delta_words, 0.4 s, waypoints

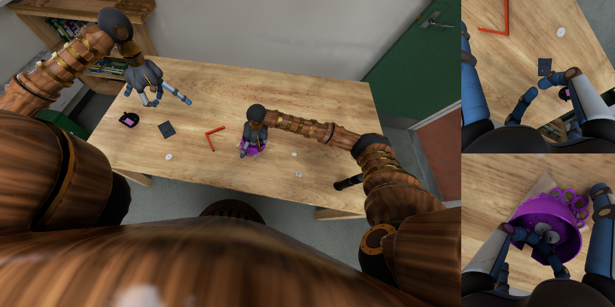R 143 769 455, 14 98 17, -78 0 62, 0, tips 0 -9 163, 127 0 171, 0 9 163, -126 0 171. L -323 522 508, 0 100 -1, -18 -1 -98, 7, tips 0 13 163, 146 0 157, 0 -14 162, -144 0 160. Base. Camera 820, 0 90 43, 100 0 0

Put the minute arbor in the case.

R right 1 down 3 away 2t500503498i500500500m500496497 L close 1t500499500i500500500m500500500r497500497 B500500500
